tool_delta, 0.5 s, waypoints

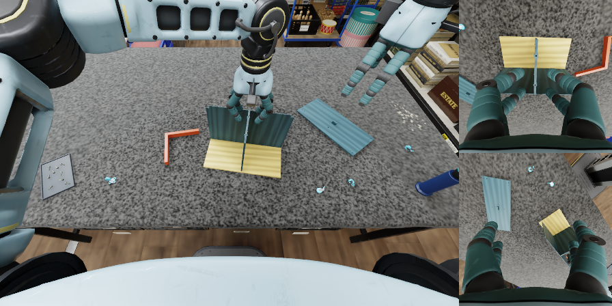R 292 243 330, 0 100 0, -71 0 -70, 112, tips 19 -66 131, 19 66 131, -19 66 131, -19 -66 131. L 51 356 343, -1 100 -1, -99 0 14, 34, tips 19 25 131, 19 -25 131, -19 -25 131, -19 25 131. Base. Head 0 58. Camera 1342, 0 85 53, 100 0 0

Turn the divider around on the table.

R500500500t500500500i500500500 L499500523501499501467t500484495i500526491m500525491r500475491
